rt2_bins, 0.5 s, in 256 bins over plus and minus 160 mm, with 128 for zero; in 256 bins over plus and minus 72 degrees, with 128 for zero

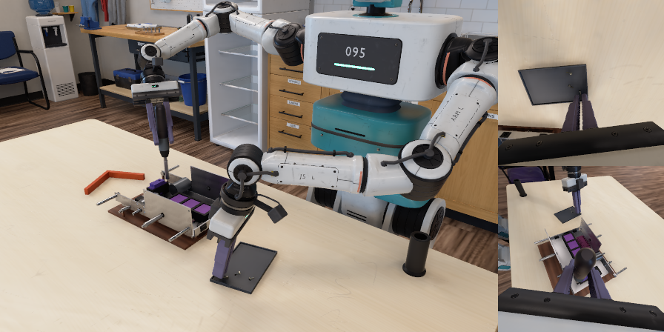R 372 -440 177, 32 56 -76, 87 -50 0, 30. L 529 -63 26, 9 -23 -97, 93 36 0, 6. Base. Camera 990 442 577, -67 -61 -42, -67 74 -1

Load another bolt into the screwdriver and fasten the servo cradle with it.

0 130 128 115 128 128 128 255 129 128 123 128 128 128 239 128 128 128
